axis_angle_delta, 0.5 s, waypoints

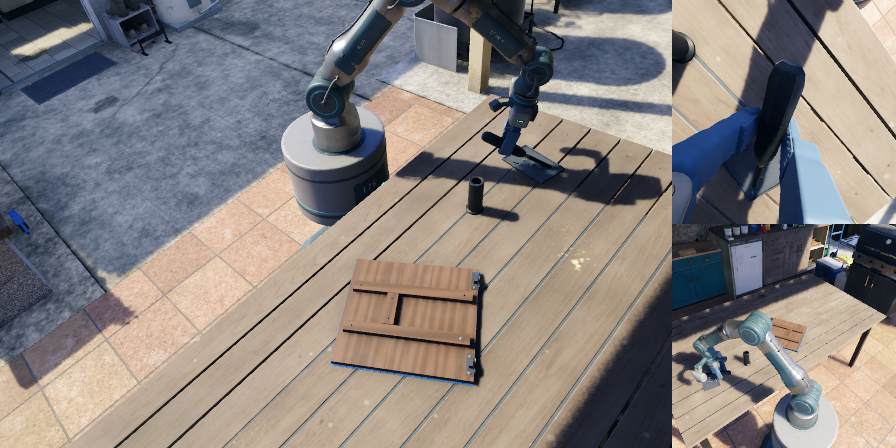R 481 238 835, -19 -11 -98, -53 85 0, 29. Base. Camera 1053 -800 1770, -57 40 -72, 69 71 -15

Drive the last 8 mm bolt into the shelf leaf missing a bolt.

position: 1.1 0.6 0.0; rotation: -0.98 -0.15 0.11 0.1; gripper: 0.0
